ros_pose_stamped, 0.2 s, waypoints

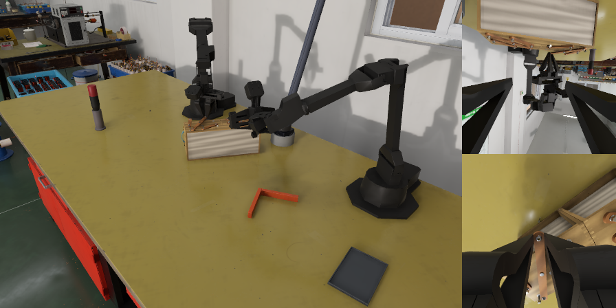R 270 -179 138, 2 3 -100, -45 89 2, 12. L 298 49 219, -30 -91 -29, 95 -31 0, 66. Camera 1002 781 664, -58 -64 -50, -74 67 1
right_pose: {position: {x: 0.2703, y: -0.1787, z: 0.1380}, orientation: {x: -0.231, y: 0.973, z: 0.011, w: 0.012}}
right_gripper: {position: 0.0121}
left_pose: {position: {x: 0.2983, y: 0.0486, z: 0.2194}, orientation: {x: 0.648, y: 0.472, z: -0.484, w: 0.350}}
left_gripper: {position: 0.0660}

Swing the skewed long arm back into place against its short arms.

right_pose: {position: {x: 0.2680, y: -0.1715, z: 0.1397}, orientation: {x: -0.205, y: 0.979, z: 0.012, w: 0.012}}
right_gripper: {position: 0.0018}
